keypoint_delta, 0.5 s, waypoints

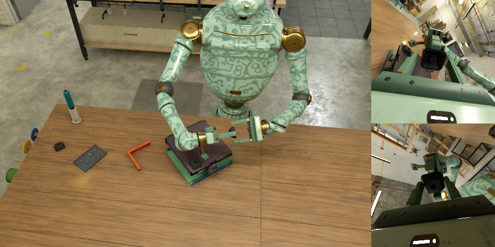R 170 1145 999, 98 -1 20, -13 71 69, 51. L 182 1146 1004, -98 -1 -20, -14 -71 69, 72. Base. Camera 1385, -2 73 68, 100 3 0

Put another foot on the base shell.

R489501499499507506501494492 L552498509499501500499501500 B500500500
